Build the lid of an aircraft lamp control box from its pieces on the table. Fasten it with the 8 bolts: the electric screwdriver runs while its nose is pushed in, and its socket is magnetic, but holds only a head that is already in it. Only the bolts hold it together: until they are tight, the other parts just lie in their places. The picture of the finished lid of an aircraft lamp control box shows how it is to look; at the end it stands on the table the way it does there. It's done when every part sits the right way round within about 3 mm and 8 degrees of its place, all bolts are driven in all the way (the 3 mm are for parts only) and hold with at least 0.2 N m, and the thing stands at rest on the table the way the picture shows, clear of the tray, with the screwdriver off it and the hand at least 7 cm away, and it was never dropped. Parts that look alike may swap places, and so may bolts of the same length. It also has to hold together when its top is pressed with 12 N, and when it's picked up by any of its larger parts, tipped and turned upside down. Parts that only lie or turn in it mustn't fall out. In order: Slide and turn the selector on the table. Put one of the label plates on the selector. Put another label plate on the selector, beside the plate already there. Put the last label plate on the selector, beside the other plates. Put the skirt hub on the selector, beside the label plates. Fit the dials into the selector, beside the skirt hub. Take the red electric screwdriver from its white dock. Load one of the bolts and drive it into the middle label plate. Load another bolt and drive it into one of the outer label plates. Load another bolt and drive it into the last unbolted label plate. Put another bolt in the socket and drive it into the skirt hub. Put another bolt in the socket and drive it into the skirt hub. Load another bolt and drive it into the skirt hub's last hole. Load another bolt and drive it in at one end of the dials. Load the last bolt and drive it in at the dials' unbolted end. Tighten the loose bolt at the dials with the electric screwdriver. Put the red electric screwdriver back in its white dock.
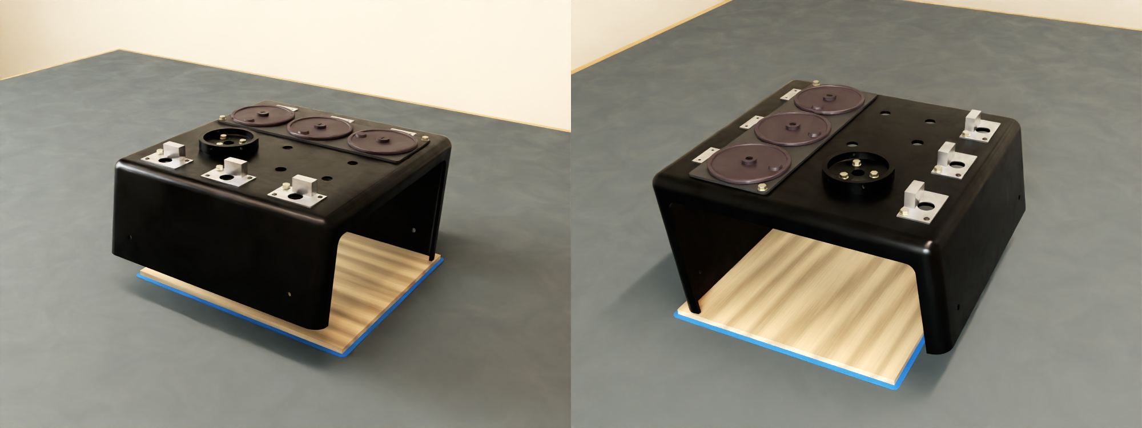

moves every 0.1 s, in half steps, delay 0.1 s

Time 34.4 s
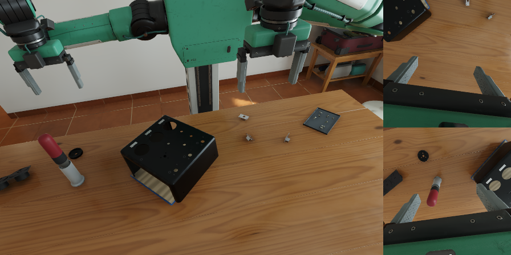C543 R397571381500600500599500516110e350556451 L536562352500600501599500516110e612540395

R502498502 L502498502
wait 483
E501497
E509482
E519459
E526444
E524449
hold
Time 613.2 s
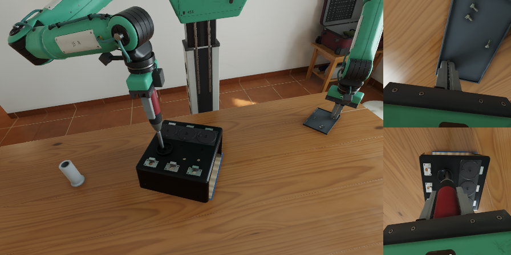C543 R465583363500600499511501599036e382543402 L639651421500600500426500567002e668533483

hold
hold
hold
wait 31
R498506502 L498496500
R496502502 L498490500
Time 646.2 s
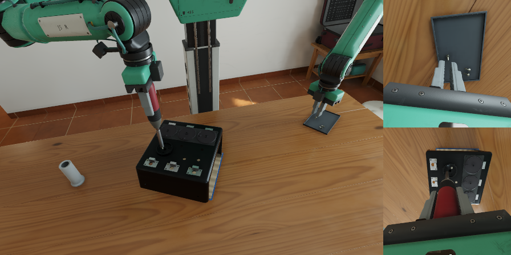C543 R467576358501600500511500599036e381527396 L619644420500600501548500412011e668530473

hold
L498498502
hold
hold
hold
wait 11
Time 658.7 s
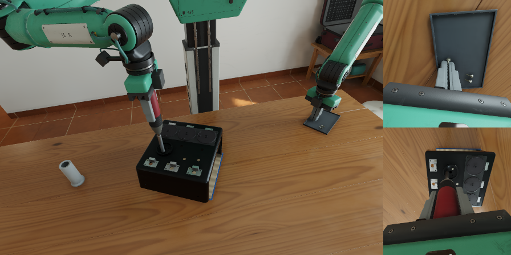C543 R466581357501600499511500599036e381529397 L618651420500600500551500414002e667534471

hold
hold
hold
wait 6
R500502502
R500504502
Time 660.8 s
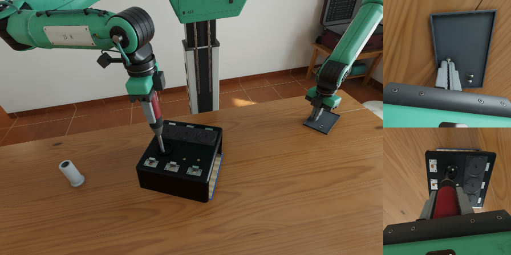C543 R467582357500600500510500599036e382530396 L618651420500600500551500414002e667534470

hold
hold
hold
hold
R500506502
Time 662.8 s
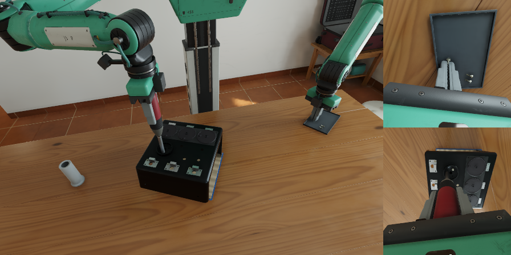C543 R467583357500600500511500599036e382530396 L618651420500600500551500414002e667534470

hold
hold
hold
hold
hold
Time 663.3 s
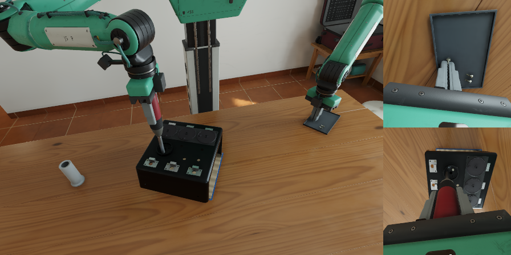C543 R467583357500600500510500600036e382530396 L618651420500600500551500414002e667534470

hold
hold
hold
hold
hold
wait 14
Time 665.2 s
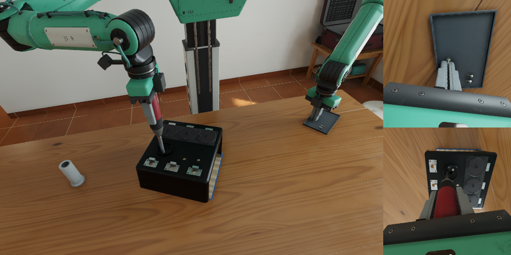C543 R467583357500600500510500599036e382530396 L618651420500600500551500414002e667534470

hold
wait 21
R500502502 L498494500
R500496502 L498486500
R500486502 L492470496498506502500
R502474504 L482458490498516506500
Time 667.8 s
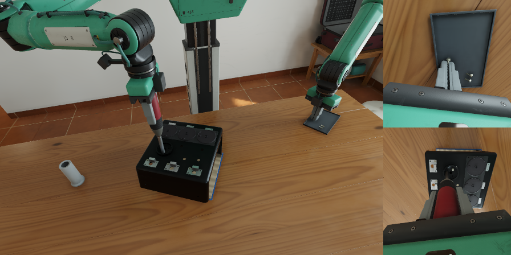C543 R467583357500600500510500599036e382530396 L618650420500600500551500414002e667534471

R510460504 L466462482496534514500
R524448506 L452476474494550520500
R550460506 L442486469490558524500
R576476505 L438486465486558524500e494502470
R588488505 L440484465484558524500
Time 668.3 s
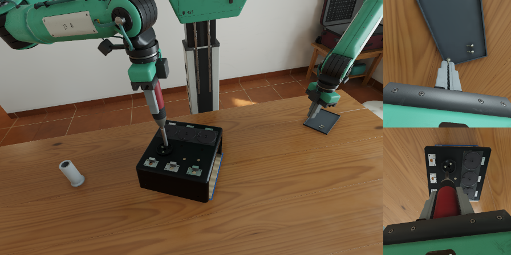C543 R472574358501600500511500599036e385528393 L609642414487599497520500402002e667532470

R588490505 L442484463482558522500
R586490505 L442482467480556522500
R588488507e580502457 L440480467476556522500
R586486507 L442480467474554522500
R586484507 L442480465472554522500
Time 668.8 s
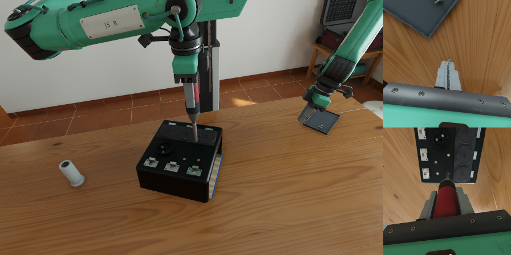C543 R495573358501600500511500599036e405531380 L594638405465593494471483406002e666533463

R584488507 L442482465470552520500
R582490507 L442480465466552520500
R574492507 L440480465464550520500
R560492507 L442482465462548520500
R540494506 L440482467460548518500
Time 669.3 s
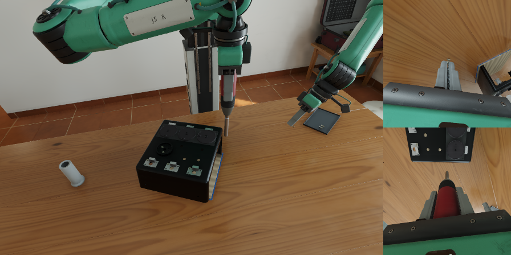C543 R517571359501600500511500599036e426531373 L579634395444583491439452437002e663537457

R524494504 L440480467458546518500
L440478467456544518500
R502496502 L440478467454542518500
L442478467452540518500
L442478467452538518500
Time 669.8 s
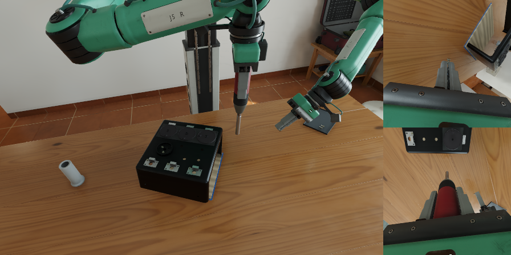C543 R524570360501600500511500599036e432531372 L564629386428568488433427488002e658546454

L442478467450536518500
L442478467448534518500
L442478467444532517500
L444480465444528515500
L444480465444526515500
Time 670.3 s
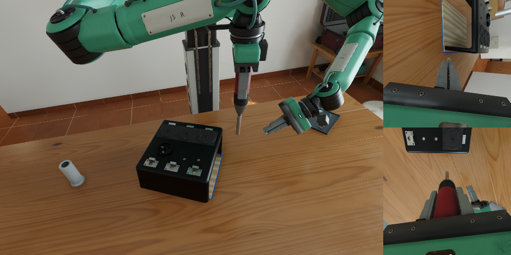C543 R524570360501600500511500599036e432531372 L549623377414549487450424543002e649560453

L444478465442524515500
L444478467442522515500
L442478467440520515500
L442478467440516515500
L442476467440514515500
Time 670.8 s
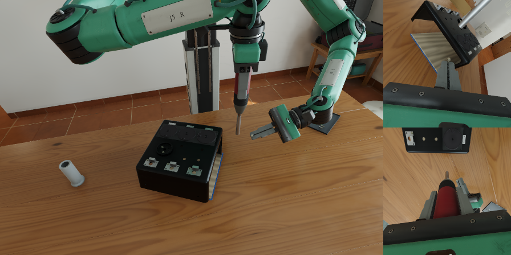C543 R524570360501600500511500599036e432531372 L535618368405529486473453584002e635575451

L448478470442510513500
L454480474448508514500
L466486482462504510500
L478492492476502506500
L492496498488500502500
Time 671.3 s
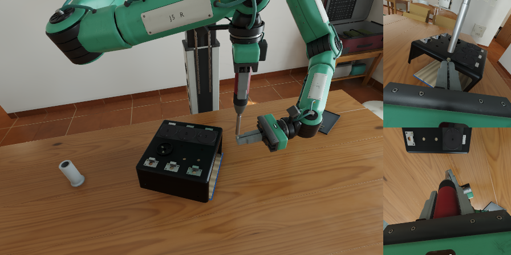C543 R524570360501600500511500599036e432531372 L523614360402510486485494599002e618586449

hold
hold
hold
hold
hold
hold
hold
hold
hold
L498498502
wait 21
R498496502
R498500502
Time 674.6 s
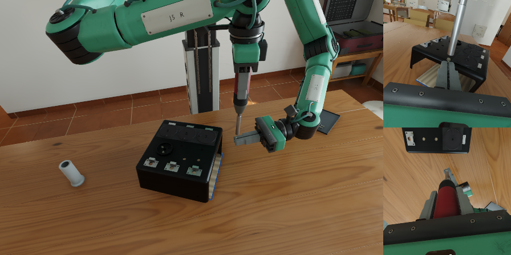C543 R524570360501600500511500599036e432531372 L522613359401508485485499599002e617587449

R496504502
R494506502
R494506500 L500496502
R496504502
R498504502
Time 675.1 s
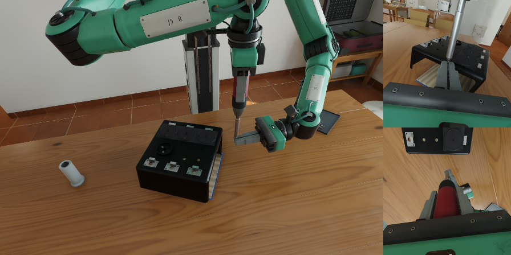C543 R523572359501600500511500599036e431532372 L522613359401508485485499599002e617587449

R500504502
R498506502
R498508502
R498510504
R498508504
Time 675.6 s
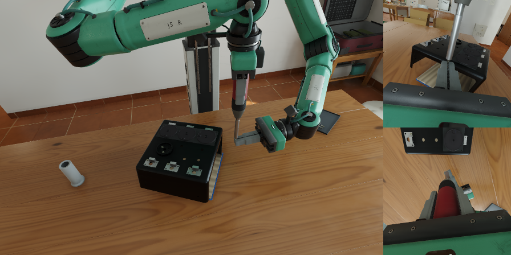C543 R523574359501600500510500599036e431533372 L522614359402509485485499599002e617587449

R498508504
hold
R500506502
hold
hold
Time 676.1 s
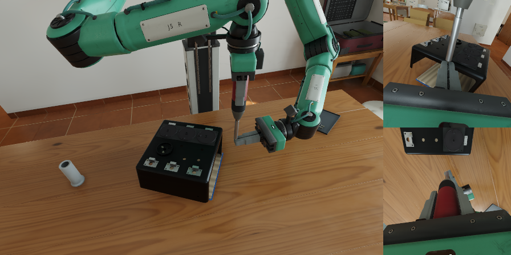C543 R523575360501600500510500599036e431534372 L522614359402509485485499599002e617587449

hold
R498498504
R498494504
hold
hold
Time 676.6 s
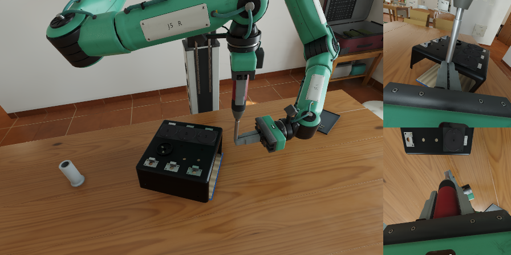C543 R523574360501600500510500599036e431533372 L522613359401509485485499599002e617587449

hold
hold
hold
L500496502500500502500
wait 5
R498496504
L498498502498500500514
L498498502498500500506
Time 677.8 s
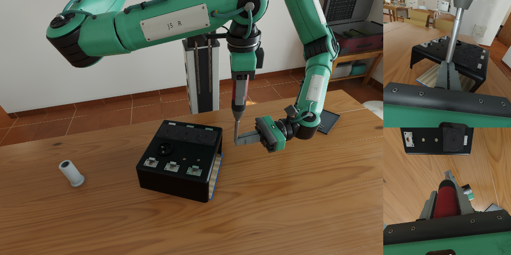C543 R523574360501600499511500599036e431533372 L522613359401508485485499599002e617587449

R500494502 L500500502500500500500
R500490502
R500486502 L500500502
R498480502
R498480502e500486496
